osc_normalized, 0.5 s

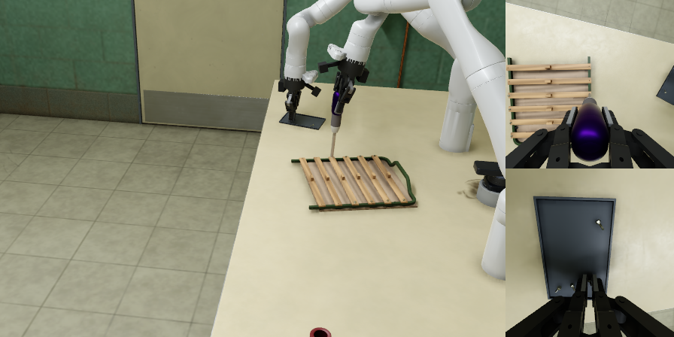R 610 -436 31, 0 0 -100, 23 97 0, 6. L 465 -143 203, 22 4 -98, 22 -97 1, 36. Camera 543 1535 884, 9 -87 -48, -99 -12 3

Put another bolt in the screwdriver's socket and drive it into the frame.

[0.000, 0.000, 0.000, 0.000, 0.000, 0.000, 0.82, 0.005, 0.001, -0.006, 0.000, 0.000, 0.000, 1.00]
